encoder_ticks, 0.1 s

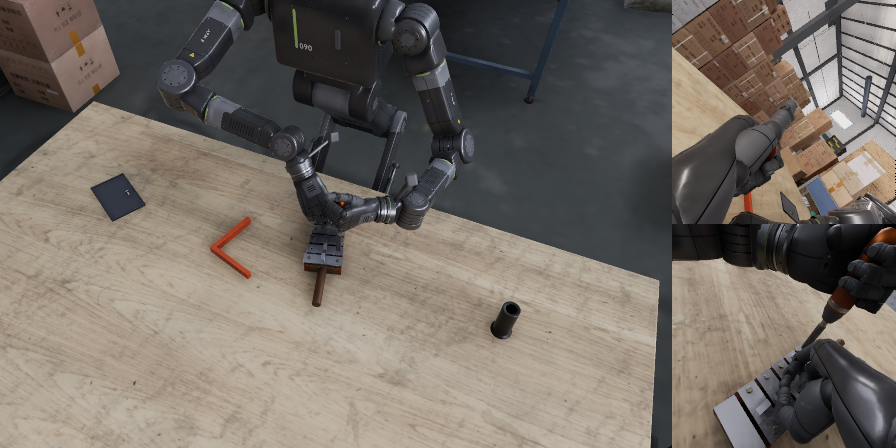R joints 75 9 -101 97 -132 45 -118, 373 160 54, -18 18 -97, 69 72 0, 0, tips 18 40 105, 20 50 107, 7 45 64, -10 42 57, -22 41 52. L joints 6 29 -1 101 124 -49 7, 446 163 219, -8 -98 17, -99 6 -11, 0, tips 68 -94 79, 22 -33 69, 5 -29 60, -12 -28 58, -29 -50 72. Torso joints 283. Base. Camera 1167 517 1083, -58 -25 -77, -40 91 1
2907,2156,904,3157,541,2565,704,0,18,40,105,20,50,107,7,45,64,-10,42,57,-22,41,52,2117,2377,2032,3193,3464,1485,2126,0,68,-94,79,22,-33,69,5,-29,60,-12,-28,58,-29,-50,72,283,0,0,2048

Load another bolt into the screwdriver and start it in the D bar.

2907,2156,904,3157,540,2565,704,0,18,42,104,20,48,106,7,44,64,-11,42,57,-21,41,52,2117,2378,2031,3193,3462,1486,2127,0,64,-96,80,22,-35,64,5,-33,58,-12,-30,54,-29,-50,72,283,0,0,2048
